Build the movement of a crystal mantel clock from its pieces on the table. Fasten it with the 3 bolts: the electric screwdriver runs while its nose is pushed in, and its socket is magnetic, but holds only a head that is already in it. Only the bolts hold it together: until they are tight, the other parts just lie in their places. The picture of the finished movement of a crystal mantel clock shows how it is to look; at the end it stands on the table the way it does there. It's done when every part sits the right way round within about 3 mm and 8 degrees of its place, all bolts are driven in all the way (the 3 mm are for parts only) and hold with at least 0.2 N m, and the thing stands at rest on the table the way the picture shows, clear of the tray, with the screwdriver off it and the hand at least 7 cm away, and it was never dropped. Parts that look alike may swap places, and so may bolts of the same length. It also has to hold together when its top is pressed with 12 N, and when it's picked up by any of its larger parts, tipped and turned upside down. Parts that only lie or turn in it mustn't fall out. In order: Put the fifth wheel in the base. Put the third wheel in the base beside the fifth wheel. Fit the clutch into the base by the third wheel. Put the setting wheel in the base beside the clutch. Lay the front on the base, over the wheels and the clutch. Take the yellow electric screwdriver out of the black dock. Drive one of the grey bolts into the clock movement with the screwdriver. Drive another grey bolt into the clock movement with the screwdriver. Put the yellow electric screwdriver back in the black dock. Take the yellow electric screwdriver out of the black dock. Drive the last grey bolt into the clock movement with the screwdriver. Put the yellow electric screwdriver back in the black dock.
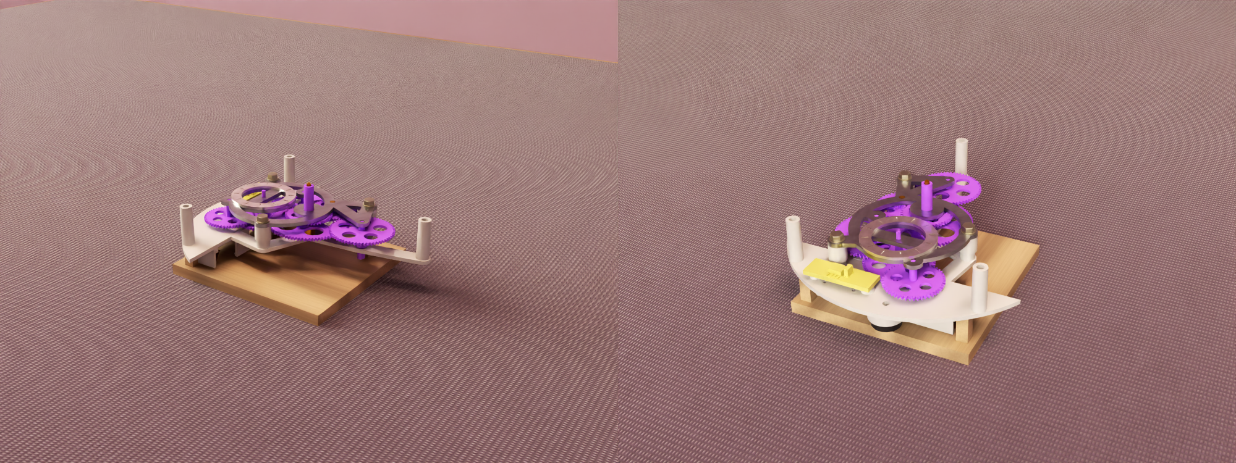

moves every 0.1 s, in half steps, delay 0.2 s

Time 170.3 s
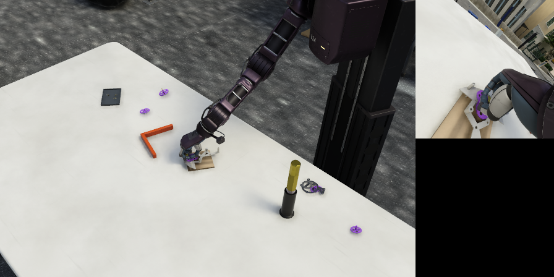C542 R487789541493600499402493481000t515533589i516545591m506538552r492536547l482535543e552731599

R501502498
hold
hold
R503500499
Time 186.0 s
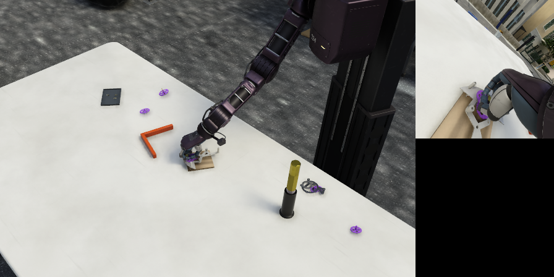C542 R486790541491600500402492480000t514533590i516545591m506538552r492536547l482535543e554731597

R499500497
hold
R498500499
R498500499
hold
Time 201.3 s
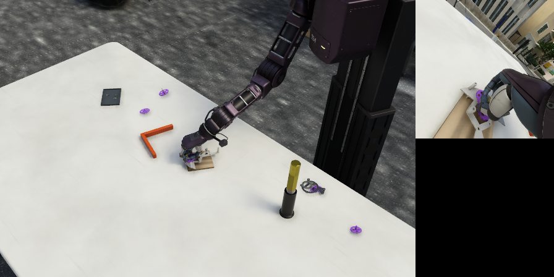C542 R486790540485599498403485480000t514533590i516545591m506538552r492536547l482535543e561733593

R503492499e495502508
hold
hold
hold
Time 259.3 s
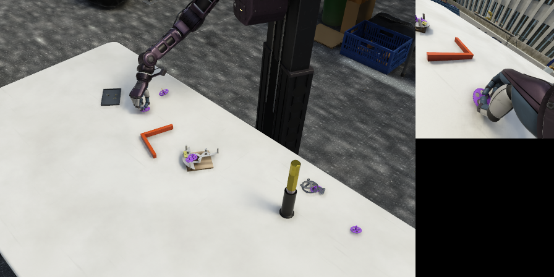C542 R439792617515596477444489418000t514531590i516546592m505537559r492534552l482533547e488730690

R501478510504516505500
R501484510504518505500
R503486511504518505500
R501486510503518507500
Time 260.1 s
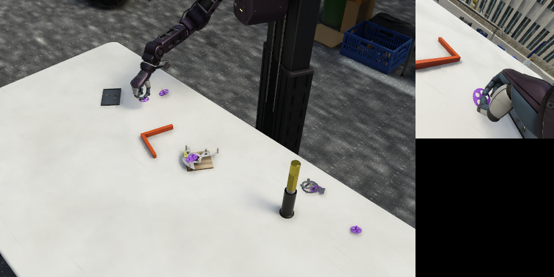C542 R439782621504598479429488431000t514531590i516546592m505537559r492534552l482533547e495732697

R503486511506518506500
R501486510505518508500
R501486510503518507500
R500486512504518505500
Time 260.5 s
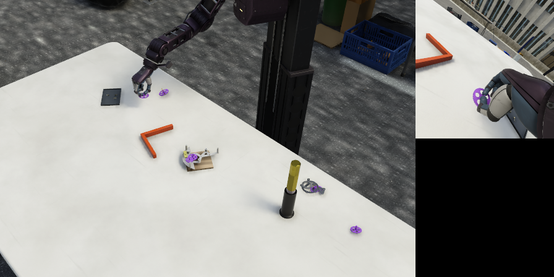C542 R439780624499598482421488440000t514531590i516546592m505537559r492534552l482533547e499734698

R500484512504518505500
R501484510506518506500
R501484510505518508500
R501486510504518505500
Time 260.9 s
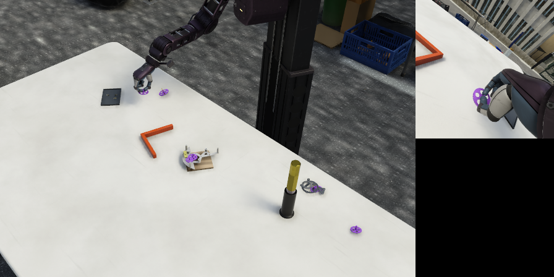C542 R438777626493599485415486450000t514531590i516546592m505537559r492534552l482533547e503737697

R499488509504518505500
R499486509506518506500
R502486508506518506500
R502486508503518507500
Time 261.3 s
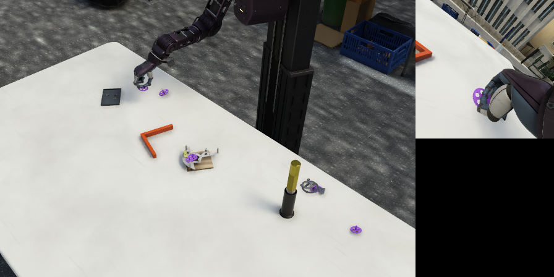C542 R438774629487599489410484460000t514531590i516546592m505537559r492534552l482533547e507738695

R500488507504516505500
R501490506502512504500t501502500
R501492503502508504500
hold
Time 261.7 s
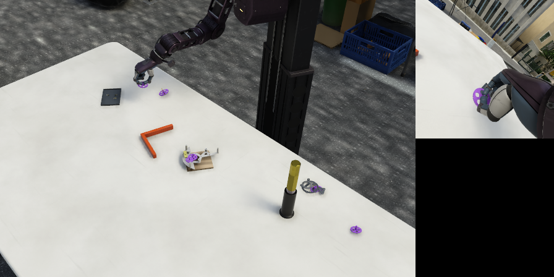C542 R438771631483598493406481471000t514531590i516546592m505537559r492534552l482533547e510740692

Ri500498499
Rt500502499
hold
hold
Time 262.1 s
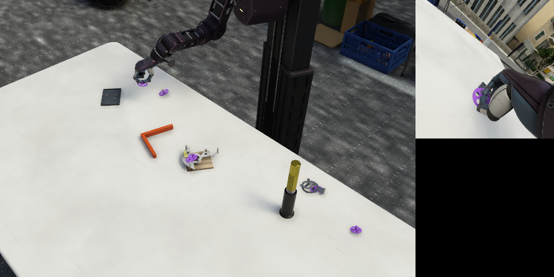C542 R438770632481598495405480474000t515532591i516546592m505537559r492534552l482533547e511740691

hold
hold
hold
hold
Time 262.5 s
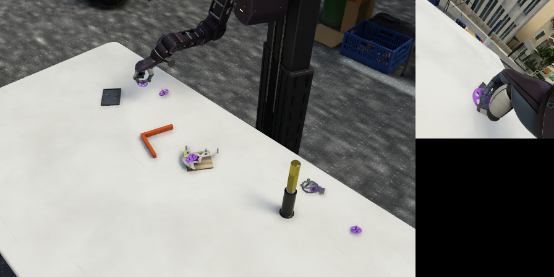C542 R438770632481598495405480474000t515532591i516546592m505537559r492534552l482533547e511740691

hold
hold
R501500498
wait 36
B500501500
B498506504
B495516511
B491529519
B488540525
B484548531
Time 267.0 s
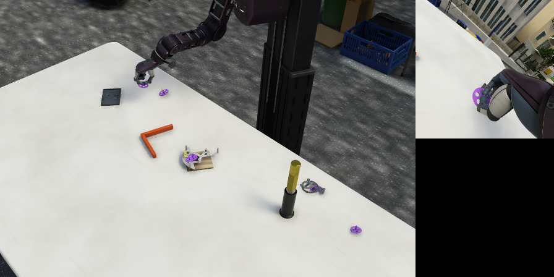C542 R439771628481598494406480473000t515532591i516546592m505537559r492534552l482533547e513740688

Rt499502498 B482554536
B481559539
B480561540
Rt500502499 B480560539
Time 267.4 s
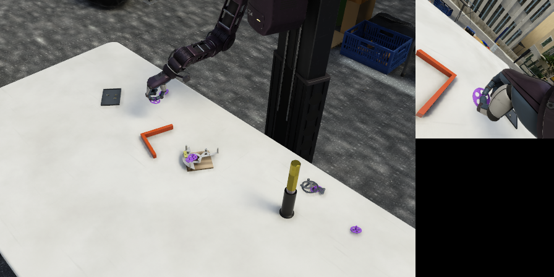C542 R455770599482598493409480464000t515532591i516546592m505537559r492534552l482533547e522740666

B481557537
B483553534
B485544529
B488536524
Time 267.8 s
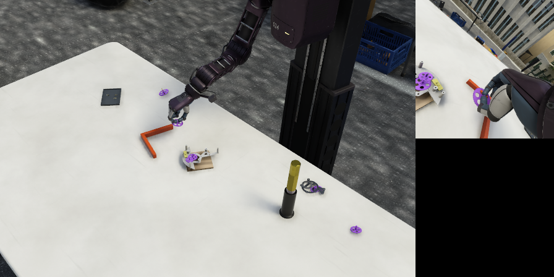C542 R478770565482598491414480454000t514532590i516546592m505537559r492534552l482533547e536740640

Rt501502499 B493524516
B497512508
hold
hold
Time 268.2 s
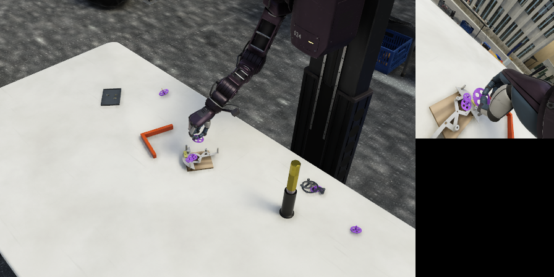C542 R495770545483598490417480448000t514532590i516546592m505537559r492534552l482533547e547740624

hold
hold
hold
hold
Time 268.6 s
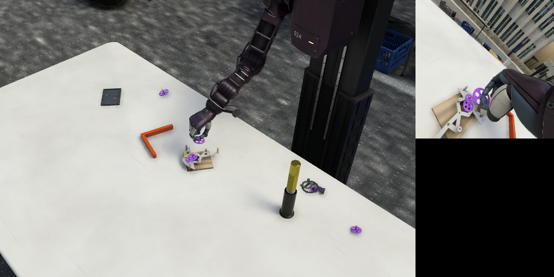C542 R494770545483598489417480447000t515531590i516546592m505537559r492534552l482533547e547740624

hold
hold
hold
hold
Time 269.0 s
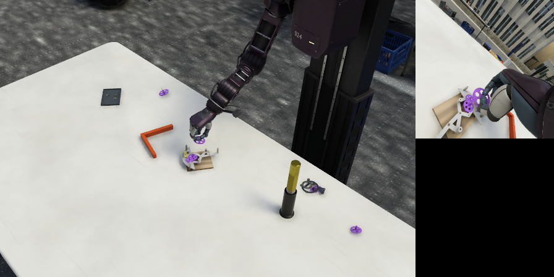C542 R495770545483598489417480447000t515531590i516546592m505537559r492534552l482533547e547740624

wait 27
Rt500502500
hold
hold
hold
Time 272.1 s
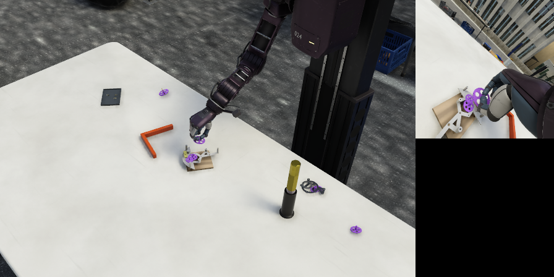C542 R495770545483598489417480447000t514532590i516546592m505537559r492534552l482533547e547740624

hold
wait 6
Rt501502499
hold
hold
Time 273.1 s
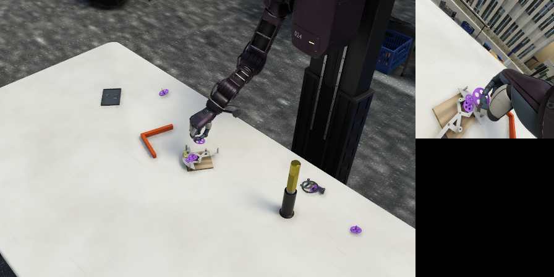C542 R495770545483598489417480447000t514532591i516546592m505537559r492534552l482533547e547740624

hold
Rt500502499
hold
hold
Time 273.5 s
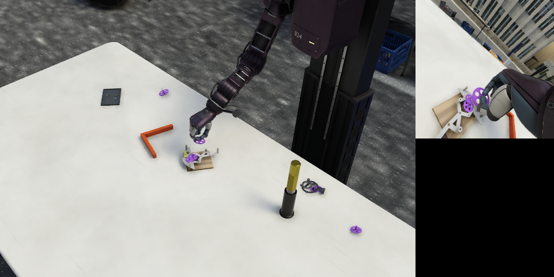C542 R495770545483598489417480447000t515532591i516546592m505537559r492534552l482533547e547740624

hold
hold
hold
hold
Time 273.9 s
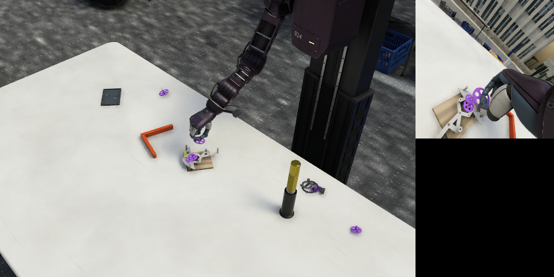C542 R495770545483598489417480447000t515532591i516546592m505537559r492534552l482533547e547740624

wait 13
R499506502498504499500
R496516507498508496500
R493524512497512493500
R490528513495516492500
R489532514495516492500
R490536515494516494500
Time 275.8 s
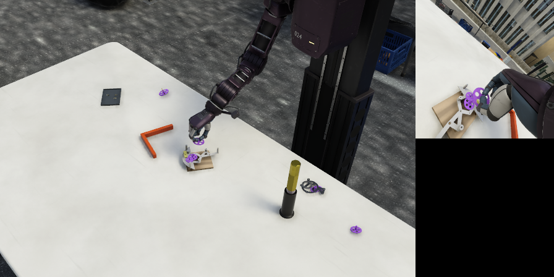C542 R494773546485598489415482451000t515532591i516546592m505537559r492534552l482533547e548741624

R493538512496512495500
R496538507
R498532503
R502526501
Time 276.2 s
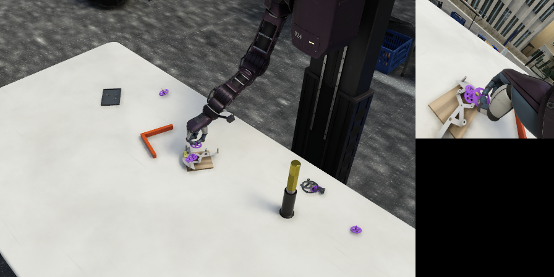C542 R492780549489598487409484461000t515532591i516546592m505537559r492534552l482533547e551741623

R504514500
R503506499
hold
hold
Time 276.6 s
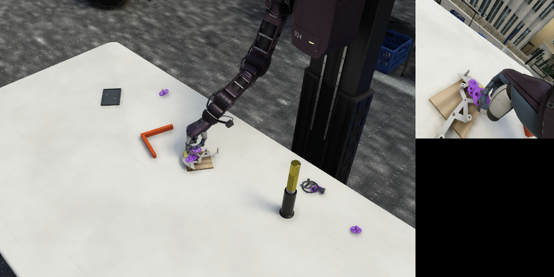C542 R492785550489599487409485462000t515532591i516546592m505537559r492534552l482533547e552742623

hold
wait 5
Rt500502498
hold
hold
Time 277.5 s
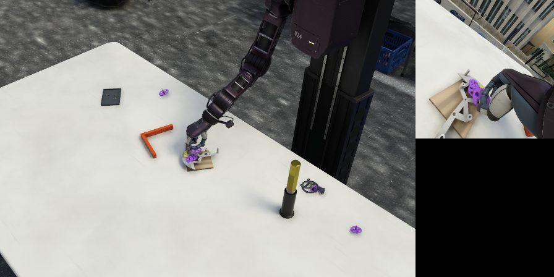C542 R492785550489598487409485462000t515532591i516546592m505537559r492534552l482533547e552742623

hold
hold
Rt500502499
hold
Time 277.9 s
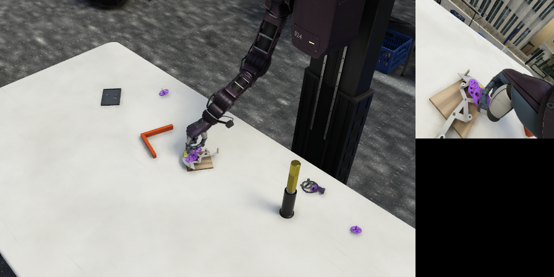C542 R492785550489598487409485462000t515532590i516546592m505537559r492534552l482533547e552742623

hold
hold
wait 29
Rt500502500
hold
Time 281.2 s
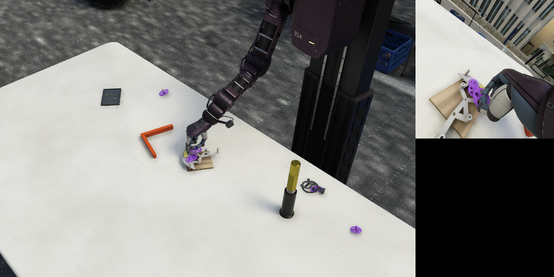C542 R492786550489598487409485462000t515532590i516546592m505537559r492534552l482533547e552742623

hold
hold
hold
hold
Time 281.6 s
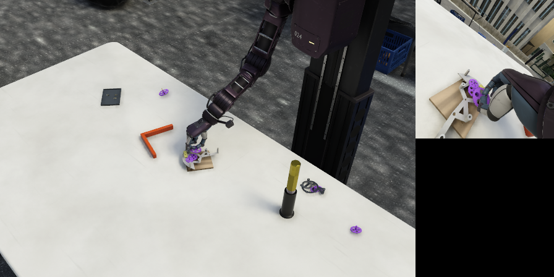C542 R492786550489598487409485462000t514532591i516546592m505537559r492534552l482533547e552742623

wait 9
R503500499502502501500
R501500498502504504500e498500499
R501500498503506507500
R499502497503506507500e494498499
R501506498502504504500
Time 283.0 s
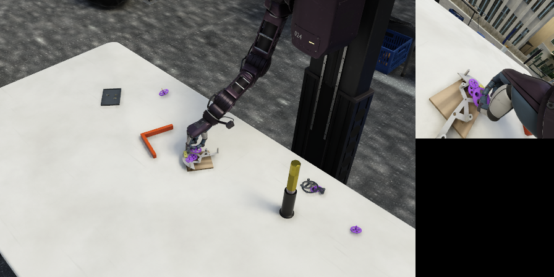C542 R491786550487598488409483463000t514532591i516546592m505537559r492534552l482533547e552742623

R501508498t501502499
R503508499
R503508499
R501508498e496500500
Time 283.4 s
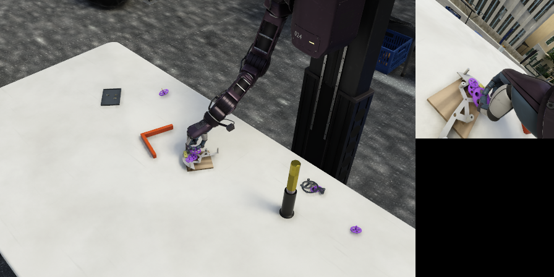C542 R491787550485598489408482465000t515532591i516546592m505537559r492534552l482533547e551741622

R499508497t500502499e488498500
R498508496
hold
hold
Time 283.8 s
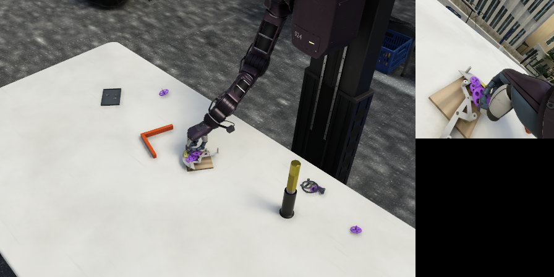C542 R491788550485598489408482465000t515532591i516546592m505537559r492534552l482533547e551741622

R501500498
hold
hold
hold
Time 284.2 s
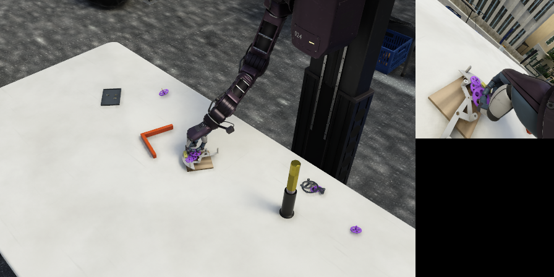C542 R491789549485598489408482465000t515532591i516546592m505537559r492534552l482533547e550741622

hold
Re493498503
R501502498
Re488496504
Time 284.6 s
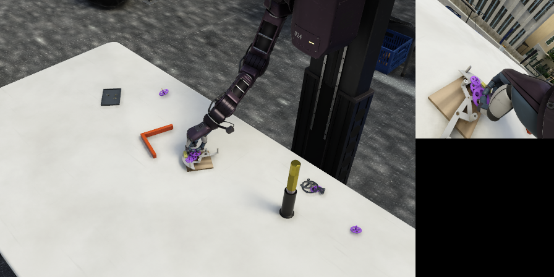C542 R491789549485598489408482465000t515532591i516546592m505537559r492534552l482533547e550741622

hold
R501500498e504502498
hold
hold
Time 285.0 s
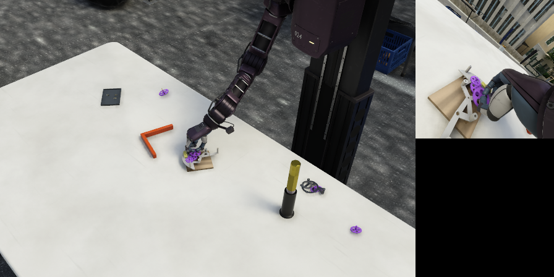C542 R491789549485598489408482465000t515532591i516546592m505537559r492534552l482533547e548741623

hold
hold
hold
hold
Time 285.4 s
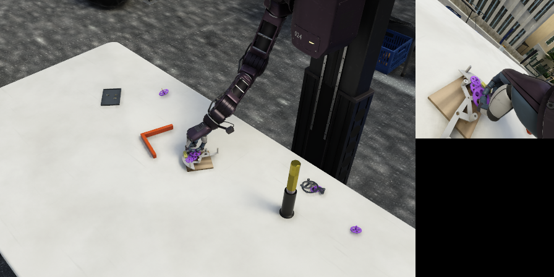C542 R491789549485598489408482465000t515532591i516546592m505537559r492534552l482533547e549741622

hold
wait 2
R503500499
hold
hold
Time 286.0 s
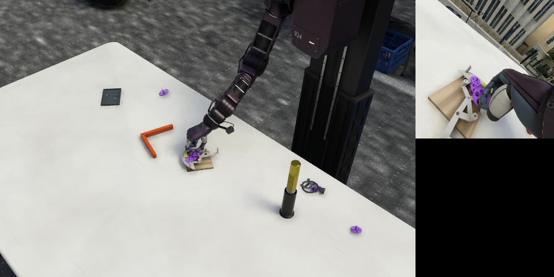C542 R491789549485598489408482465000t515532591i516546592m505537559r492534552l482533547e549741622

R502500501
hold
R504502500
hold
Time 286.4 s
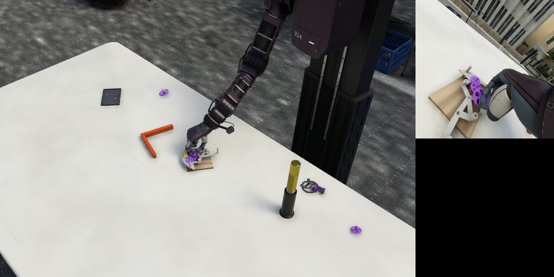C542 R491789549485598489408482465000t515532591i516546592m505537559r492534552l482533547e550741623

hold
R503498499
hold
hold
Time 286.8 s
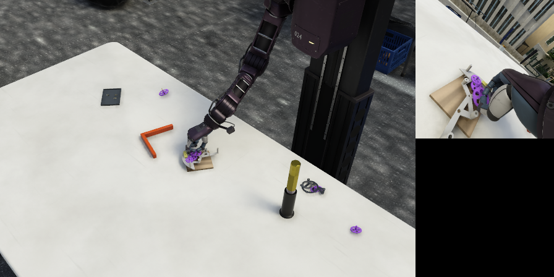C542 R492789550485598489408482465000t515532591i516546592m505537559r492534552l482533547e550741623

R503500499
R503502499
hold
hold
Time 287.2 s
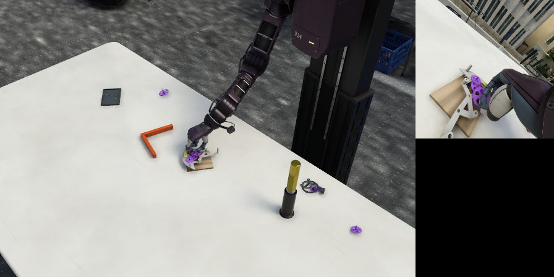C542 R492789550485598489408482465000t515532591i516546592m505537559r492534552l482533547e550741623

R499500497
R498500496501500498500
R496500495503500495500
R496500495506498494500
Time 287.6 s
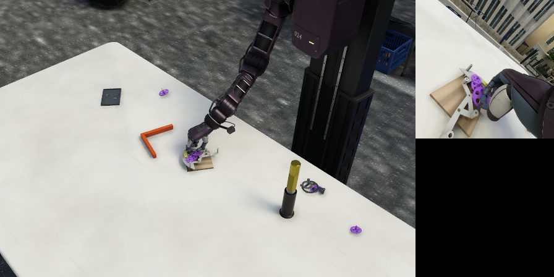C542 R492790550485598489408482465000t515532591i516546592m505537559r492534552l482533547e550741623

R498500496507494493500
R499502497504492493500
R499502497502492497500
R501500498501498498500
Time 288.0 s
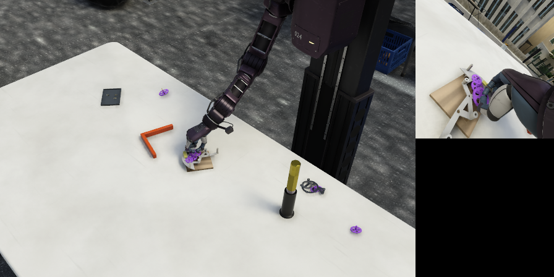C542 R491790549489599492408487463000t515532591i516546592m505537559r492534552l482533547e548741622

R501500498500504500500
R501502498500510500500
R501502498500514500500
R501502498500514500500
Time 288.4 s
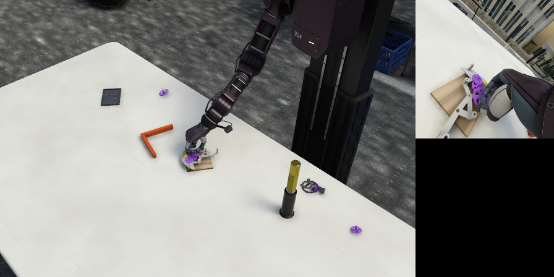C542 R491790549491599493409488461000t515532591i516546592m505537559r492534552l482533547e547740622

R501500498500512500500
hold
R501502498502496501500
R501502498502488501500
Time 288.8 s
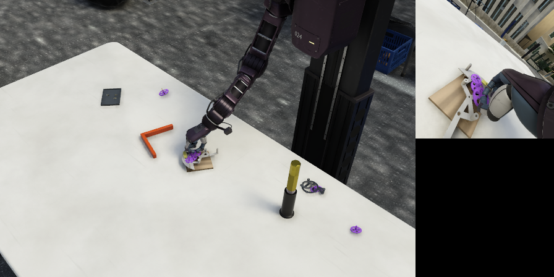C542 R491790549490599493405488469000t514532591i516546592m505537559r492534552l482533547e549741619

R501500498500486500500
Rt500502499
R501500498500498500500
R501500498500502500500
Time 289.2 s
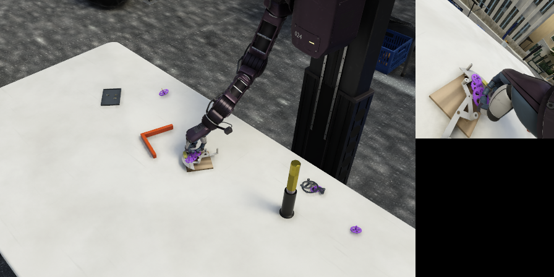C542 R491790549490599493407488465000t515532591i516546592m505537559r492534552l482533547e548741621

hold
hold
hold
hold
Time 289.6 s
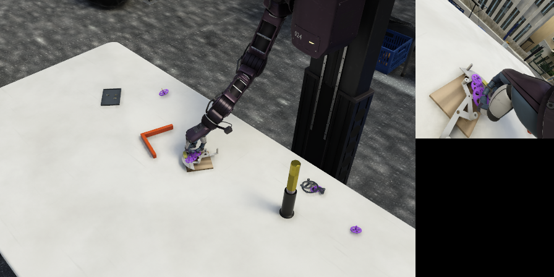C542 R491790549490599493407488464000t515532591i516546592m505537559r492534552l482533547e548741621

Re600518430
hold
hold
Ri500499500
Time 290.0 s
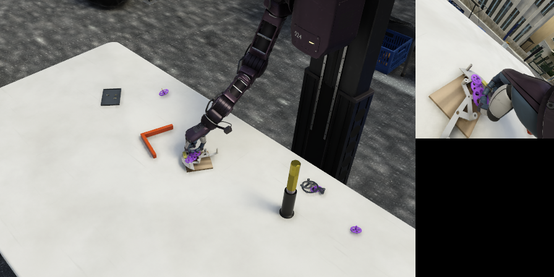C542 R490789548490599492407488464000t514532591i516546592m505537559r492534552l482533547e553742617

Rt500501500
Rt500499500i500501500e493498507
Rt500497500i500503500
hold
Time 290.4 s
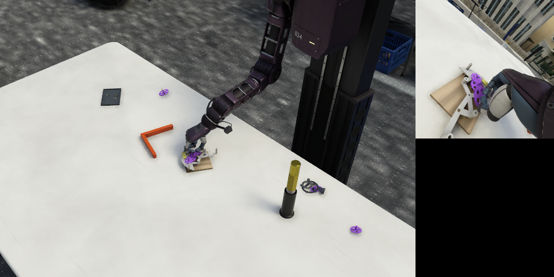C542 R491790549490599493407488465000t514532590i516546591m505537559r492534552l482533547e560743612

R501500498
R501498498
R501490498e494500506
R501480498e488500511
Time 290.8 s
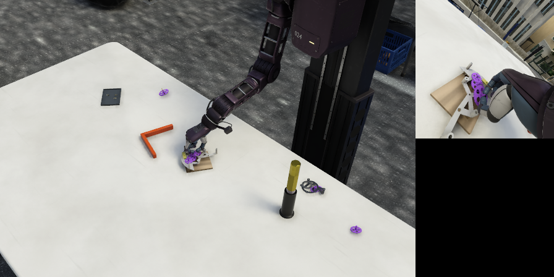C542 R491790549490599493407488465000t514530590i516548591m505537559r492534552l482533547e559743613

R500468500i499501500m500500501r500500501l500500501e479498518
R498462503m500500502r500500502e474496524
R497464508e469496528
R495470511m500500502r500500502l500500501e468494529
